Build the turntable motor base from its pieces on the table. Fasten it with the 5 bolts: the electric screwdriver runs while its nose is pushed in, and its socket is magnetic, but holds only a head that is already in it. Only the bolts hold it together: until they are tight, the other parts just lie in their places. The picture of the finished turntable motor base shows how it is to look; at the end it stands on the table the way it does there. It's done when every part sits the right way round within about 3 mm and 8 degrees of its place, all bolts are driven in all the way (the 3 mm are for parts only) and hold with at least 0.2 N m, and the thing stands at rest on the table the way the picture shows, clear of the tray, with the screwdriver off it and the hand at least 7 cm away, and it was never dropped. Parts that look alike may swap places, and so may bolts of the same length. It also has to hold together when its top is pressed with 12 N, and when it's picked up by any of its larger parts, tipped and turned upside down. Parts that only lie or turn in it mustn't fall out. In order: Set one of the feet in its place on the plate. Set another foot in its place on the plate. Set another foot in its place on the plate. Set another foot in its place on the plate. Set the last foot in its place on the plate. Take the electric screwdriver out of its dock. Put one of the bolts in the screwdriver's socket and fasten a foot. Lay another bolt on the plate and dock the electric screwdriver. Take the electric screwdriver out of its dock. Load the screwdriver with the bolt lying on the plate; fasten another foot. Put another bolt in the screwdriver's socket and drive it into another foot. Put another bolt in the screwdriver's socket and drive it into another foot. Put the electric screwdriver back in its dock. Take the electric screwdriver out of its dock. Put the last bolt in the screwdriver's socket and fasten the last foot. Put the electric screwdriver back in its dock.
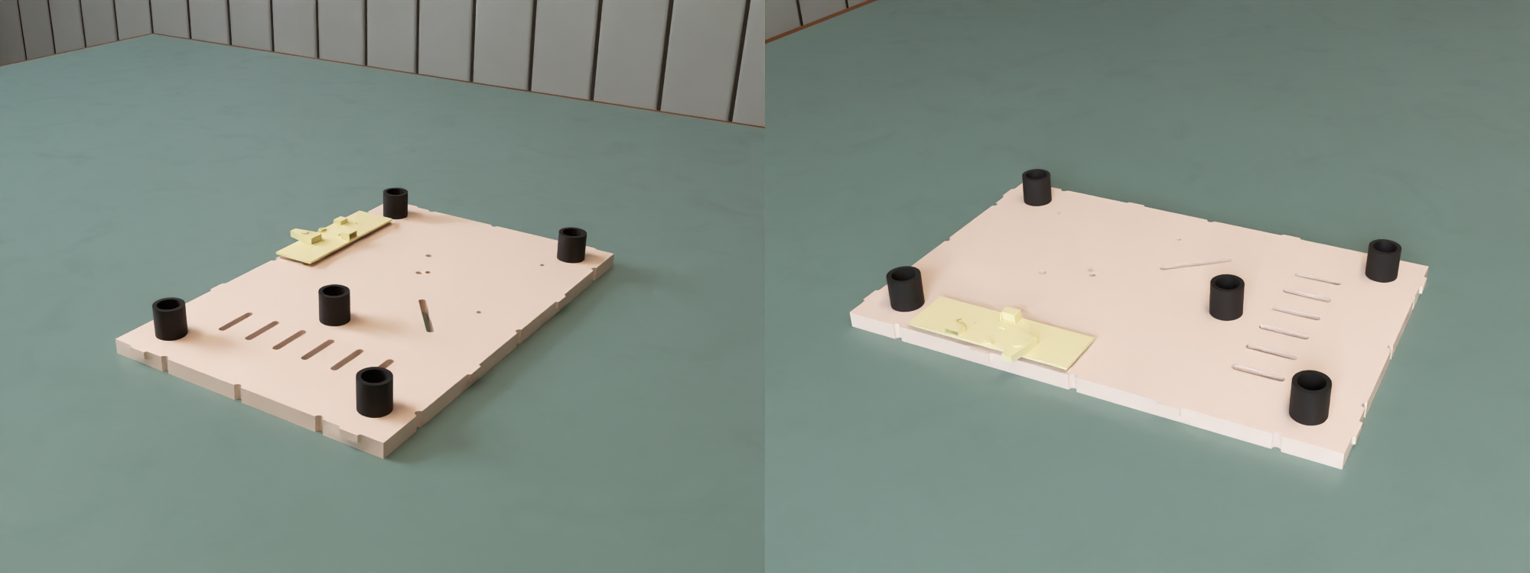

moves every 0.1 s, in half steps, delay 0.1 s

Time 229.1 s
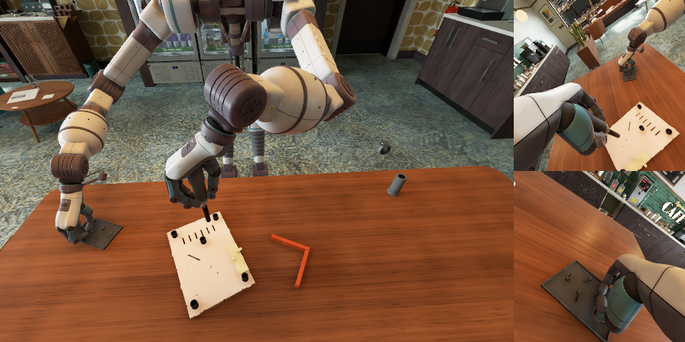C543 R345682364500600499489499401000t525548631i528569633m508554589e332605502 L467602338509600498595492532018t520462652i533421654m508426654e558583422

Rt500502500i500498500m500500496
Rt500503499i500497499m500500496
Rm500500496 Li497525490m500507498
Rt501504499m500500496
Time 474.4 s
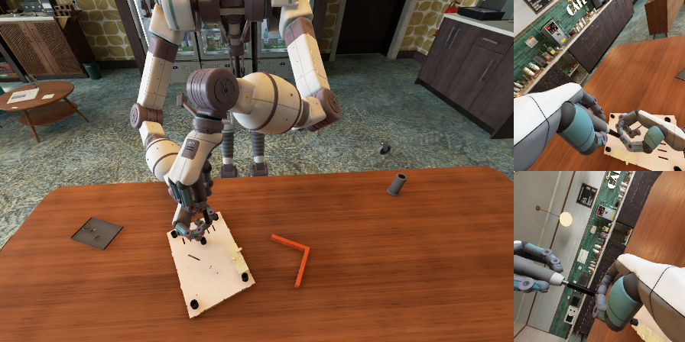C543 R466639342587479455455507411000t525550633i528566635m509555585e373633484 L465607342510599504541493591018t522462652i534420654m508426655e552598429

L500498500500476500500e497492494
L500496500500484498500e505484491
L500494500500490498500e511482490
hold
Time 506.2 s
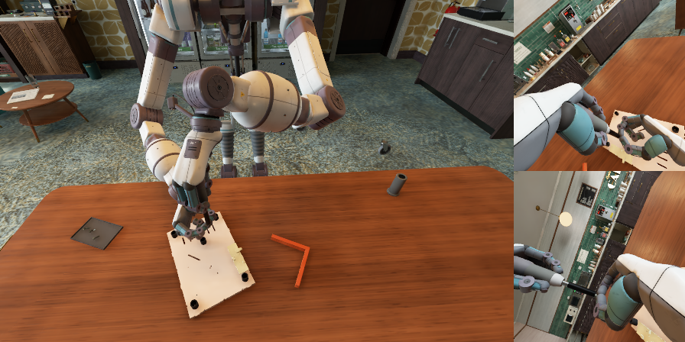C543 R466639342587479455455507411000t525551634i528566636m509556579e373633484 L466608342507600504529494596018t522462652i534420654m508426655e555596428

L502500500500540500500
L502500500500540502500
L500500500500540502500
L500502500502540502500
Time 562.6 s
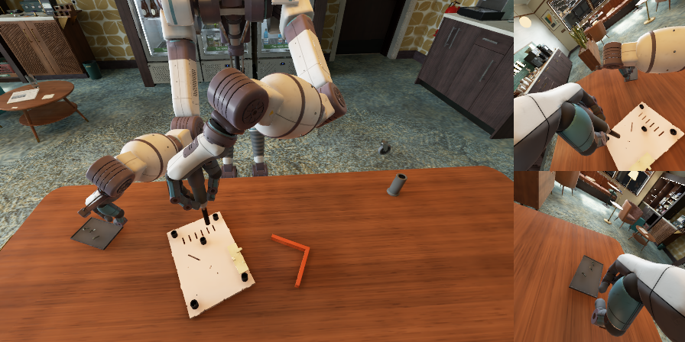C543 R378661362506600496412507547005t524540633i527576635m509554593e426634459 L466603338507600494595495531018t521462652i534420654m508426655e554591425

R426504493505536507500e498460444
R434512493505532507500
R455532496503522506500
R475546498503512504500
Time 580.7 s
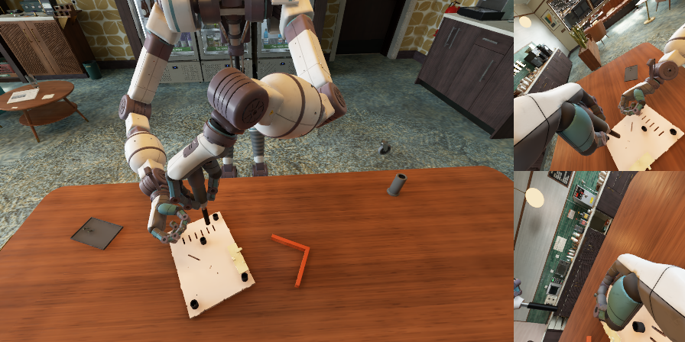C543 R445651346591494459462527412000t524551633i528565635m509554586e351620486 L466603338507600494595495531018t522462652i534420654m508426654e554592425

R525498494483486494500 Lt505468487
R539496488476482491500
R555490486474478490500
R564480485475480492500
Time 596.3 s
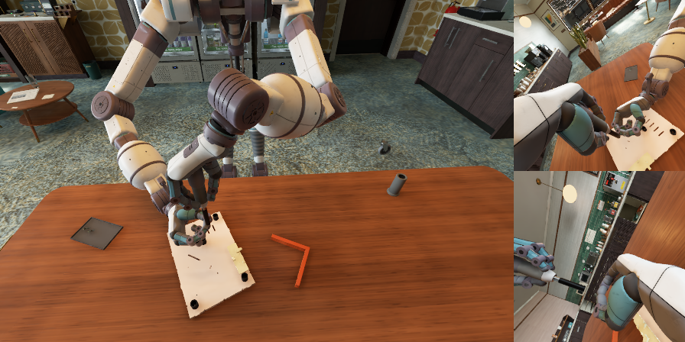C543 R465641342596479480481507402000t524551633i528565635m509554586e356610461 L466603338507600494595495531018t521462652i534420654m508426654e554591425

Li496523491
hold
hold
hold
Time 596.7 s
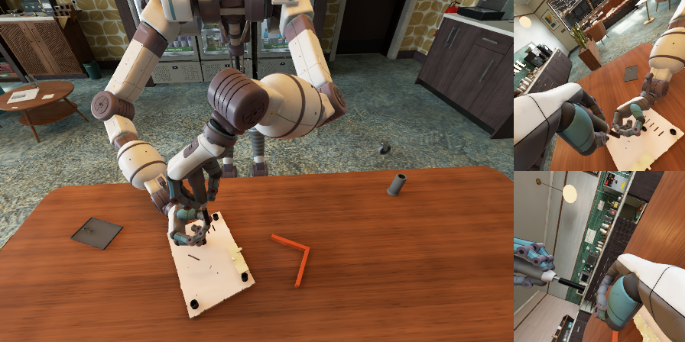C543 R465641342596479480481507402000t524551633i528565635m509554586e356610461 L466603338507600494595495531018t521462652i533420654m508426654e554591425

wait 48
L500498502
L497506508
L492512515
R500500500 L490518518
L490514516
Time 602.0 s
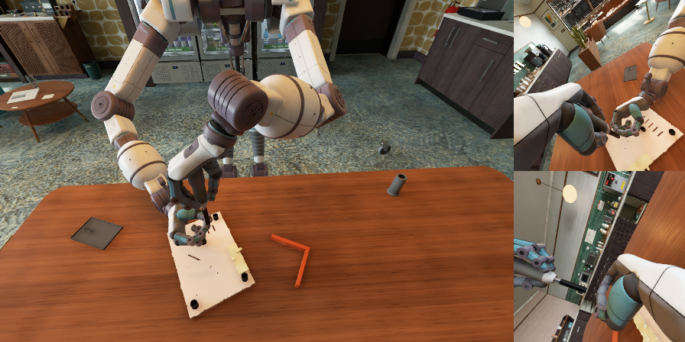C543 R465641342596479480481507402000t524551633i528565635m509554586e356610461 L465605340507600495595495531018t521462652i533420654m508426654e554593427

L494514511
L497510505
R500498500
L500500500
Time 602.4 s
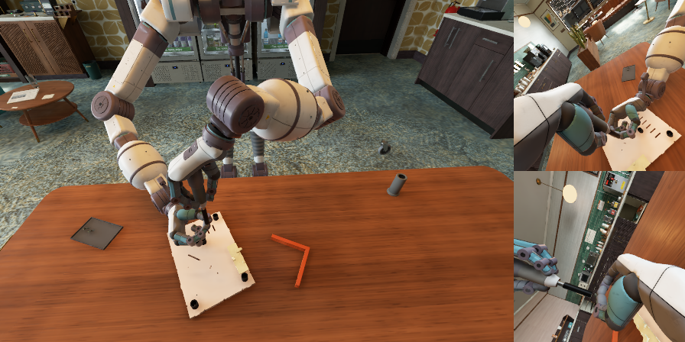C543 R465641342596479480481507402000t524551633i528565635m509554586e356610461 L464608342507600494595495531018t521462652i533420654m508426654e554595428

Li498523492
hold
hold
hold
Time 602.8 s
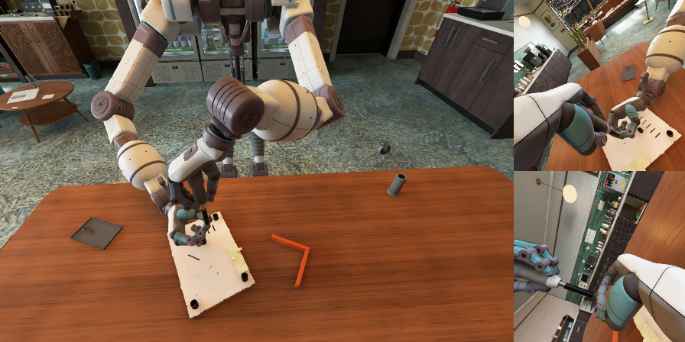C543 R465641342596479480481507402000t524551633i528565635m509554586e356610461 L464608342507600494595495531018t521462652i534420654m508426655e554595428

hold
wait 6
L500498498
L497500496
Li496523491
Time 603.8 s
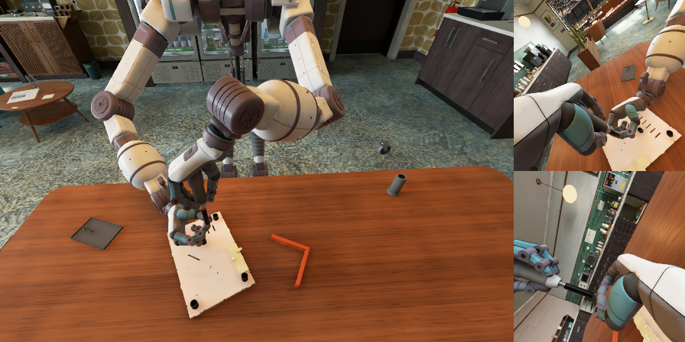C543 R465641342596479480481507402000t524551633i528565635m509554586e356610461 L464608342507600494595495531018t521462652i535420654m509426655e554595428

L498502498t506468487
L500502500
hold
L502502502
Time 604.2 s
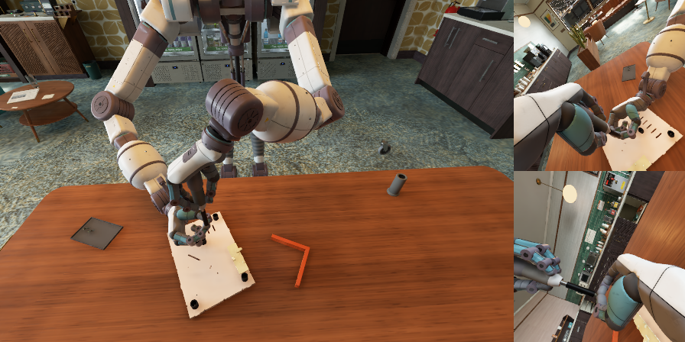C543 R465641342596479479481507402000t524551633i528565635m509554586e356610461 L464609341507600494595495531018t521462652i535421654m509426655e554595428

L500502500t507468487
Rt501504498 L500504500
Rm500500499 L500496500
hold
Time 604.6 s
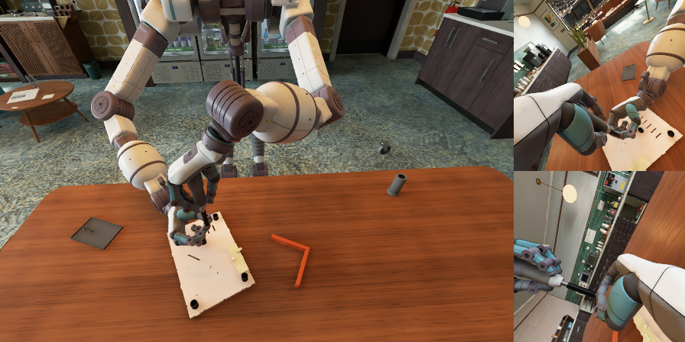C543 R465641342596479479481507402000t524551633i528565635m509554586e356610461 L464610341507600494595495531018t521462652i535420654m509426655e554595428

Rm499500500
Rm500500501
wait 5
L500500502
L500500502500488500500
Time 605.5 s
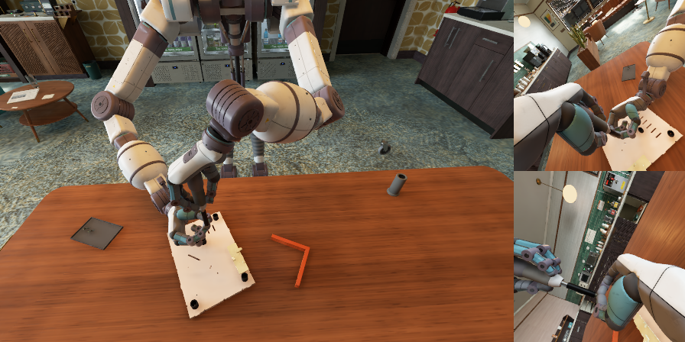C543 R465641342596479480481507402000t524551633i528565635m509554586e356610461 L464609341507600494595495531018t521462652i535420654m509426655e554595428

L500500500500476500500
L498500500500466500500
L498500502498462500500
L498500502498460500500
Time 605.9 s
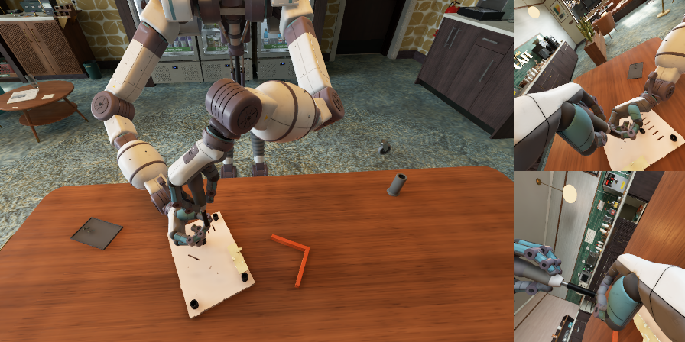C543 R465641342596479480481507402000t524551633i528565635m509554586e356610461 L464609341508600496590495544018t521462652i535420654m509426654e554597429

L500498502500460500500
L500498500500460500500
L500500500500460500500t507467487i495523491
L500502502500462498500
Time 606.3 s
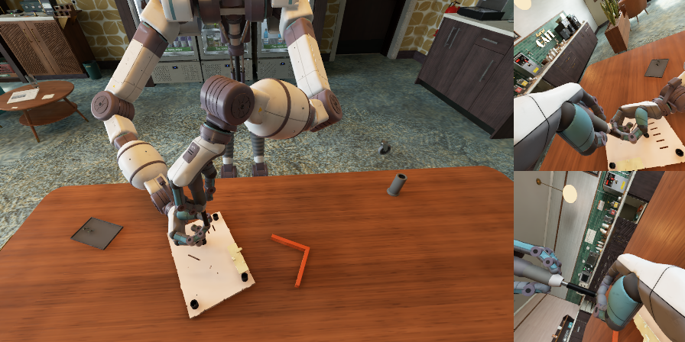C543 R465641342596479480481507402000t524551633i528565635m509554586e356610461 L464609341509600498571495570018t521462652i535420654m509426655e553601431

L500500502500462498500
L500498502498460498500
Ri501497499 L498498500498460500500
Ri501497498m500500499 L498500500500462500500m500504499e489498496
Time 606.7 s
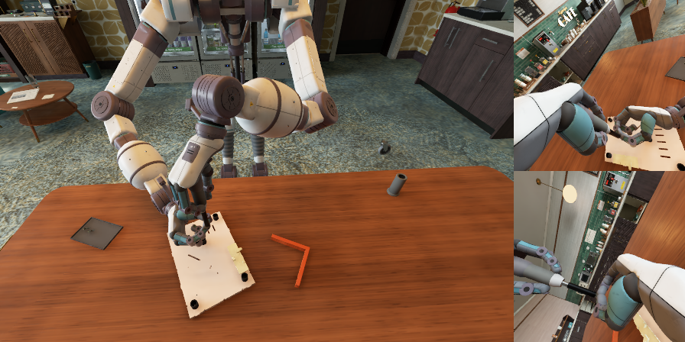C543 R465641342596479480481507402000t524551633i528565635m509554586e356610460 L465610342509600500549495587018t522462652i533420654m508426654e550603432

Rt501505497i501496498m500500498 L498500500500466500500e502484488
Rt500503498i500498499 L500498500500470498500
Rm499500500 L502496500500476500500e497490492
Rt500504498i500498499m500500501 L498496502500484500500
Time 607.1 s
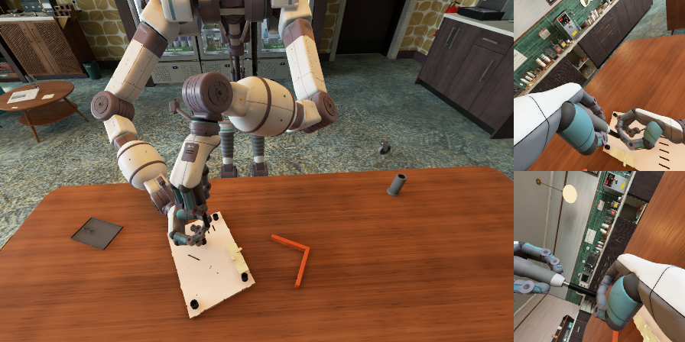C543 R465641342596479480481507402000t524551633i528564634m509554584e356610461 L464610342509600503528495596018t522462652i533420654m508426655e549601430

L500494500500492500500e509486493
Rt501505498i501497499m500500499 L498494502500496500500
Rt501505497i501496498 Lt505468487
Rt501506497m500501498
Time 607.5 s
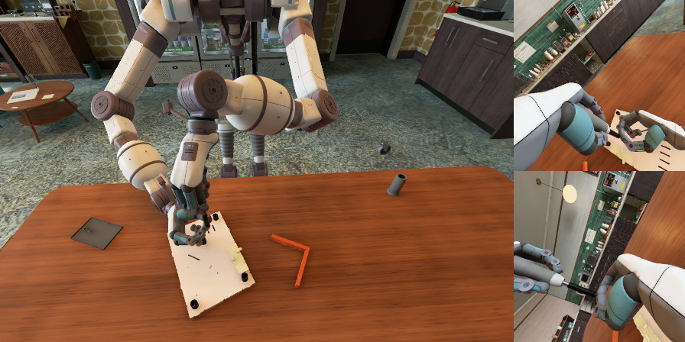C543 R465641342596479480481507402000t524551633i528564634m509554585e356610461 L465609342509600503522495597018t522462652i533420654m508426655e550599429

Ri500495498m500501498
Rt501507496
Ri501494497m500500498
Rt501509496i501493497m500500498
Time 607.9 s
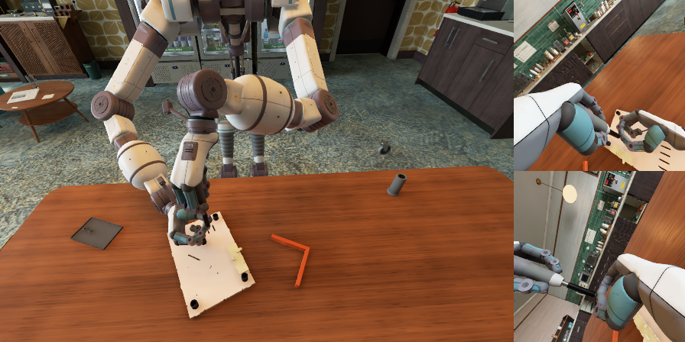C543 R465641342596479479481507402000t524551633i528564634m509555582e356610461 L464609342509600503522495598018t522462652i533420654m508426655e550599429

Rt502509495m500500497 L500496500
Ri502493496
Rt502510495i502492496
hold
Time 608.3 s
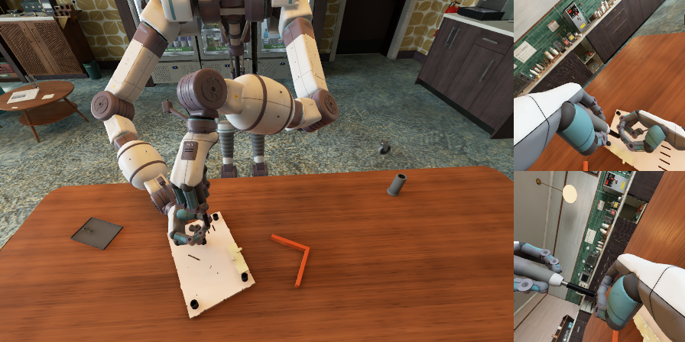C543 R465641342596479479481507402000t524552633i529563635m509555580e356610461 L464609342509600503522495598018t522462652i533420654m508426655e550599429

Rm500501499
hold
hold
Lm500505498
Lt505468487
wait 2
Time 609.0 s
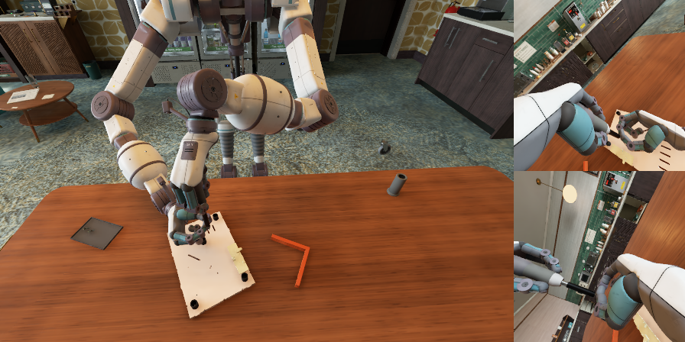C543 R465641342596479479481507402000t524552633i530563635m509556579e356610461 L464609342509600503522495598018t522462652i533420654m508426655e550599429

hold
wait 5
Lt505468487
hold
hold
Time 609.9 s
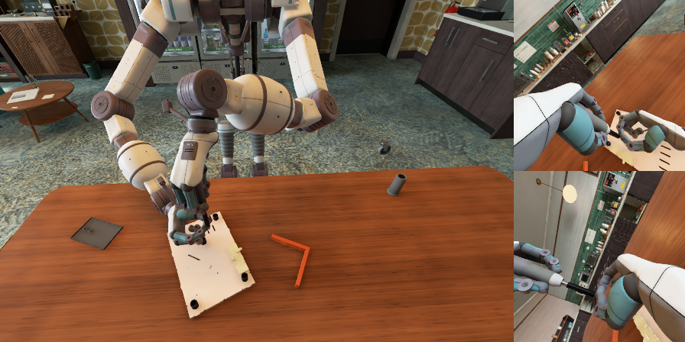C543 R465641342596479479481507402000t524552633i530563635m509556579e356610461 L464609342509600503522495598018t521462652i533420654m508426655e550599429

hold
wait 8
Lt505468487
hold
hold
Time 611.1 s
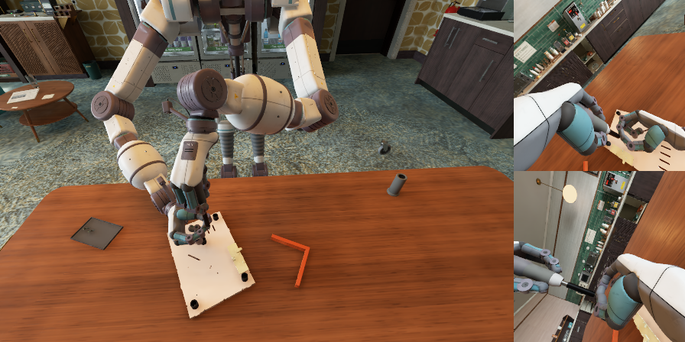C543 R465641342596479479481507402000t524552633i530563635m509556579e356610461 L464609342509600503522495598018t521462652i533420654m508426655e550599429

hold
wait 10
Lt505468488
hold
hold
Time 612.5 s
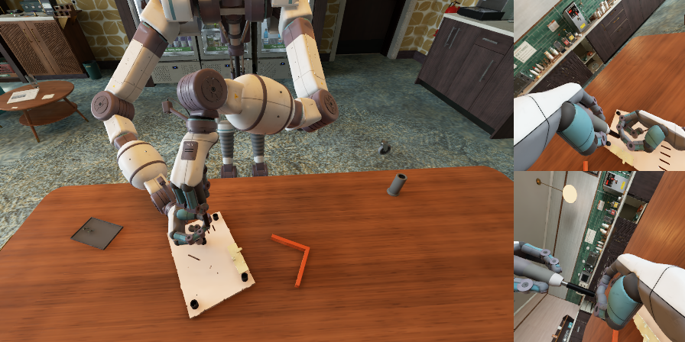C543 R465641342596479479481507402000t524552633i530563635m509556579e356610461 L464609342509600503522495598018t521462652i533420654m508426655e550599429

hold
hold
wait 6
L500494500
L500492500
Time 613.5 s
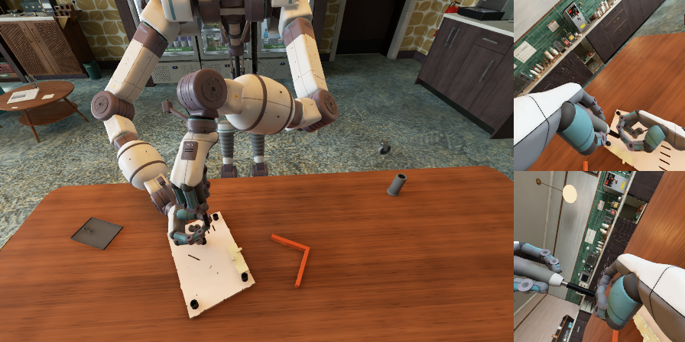C543 R465641342596479479481507402000t524552633i530563635m509556579e356610461 L464609342509600503522495598018t520462652i533420654m508426655e550599429

L498490500i498523492
Rt501506497i499495497m500499501 L498490502
Rt500504498i498497498m500499503 L500490502t507468488e509488493
Rt500499500i498502501m500498507 L500492500e515482492
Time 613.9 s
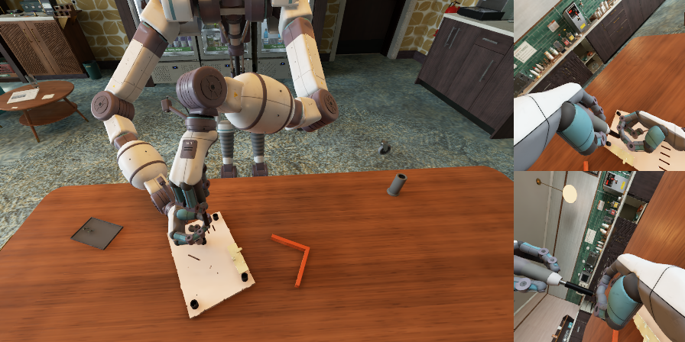C543 R465641342596479479481507402000t524552633i529563635m509556579e356610461 L464608342509600503522495597018t520462652i535421654m508426655e550598428

Rt501504498i500497498m500499507 Lt507468487
Rt501500499i500501500m500499507
Rt501503498i500499499
Ri500498499m500500503 Lt507468487
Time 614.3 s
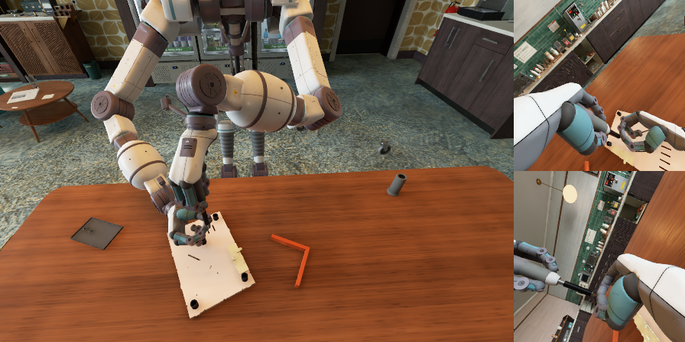C543 R465641342596479480481507402000t523551633i528565635m509554588e356610461 L464607342509600503522495597018t520462652i535421654m508426655e551596428

Rt502506497i501495498m500501499 Li495523491
Rm500501497
Rm500500496
Rt501505497i500496498m500500497
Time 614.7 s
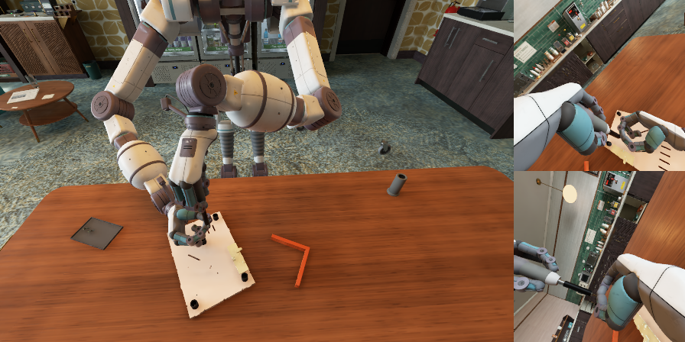C543 R465641342596479479481507402000t523551633i528564635m509555587e356610461 L464607342509600503522495597018t520462652i534420654m508426655e551596428

Rm500500498 Lt507468487i497523491
Ri501496498
Rt502506497m500500499
hold
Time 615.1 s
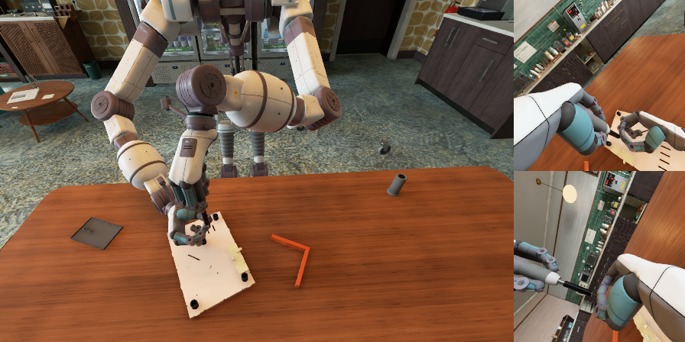C543 R465641342596479480481507402000t523551633i528564635m509555584e356610461 L464607342509600503522495597018t520462652i534420654m508426655e551596428

Lt507468487
hold
hold
Lt507468487m500506498
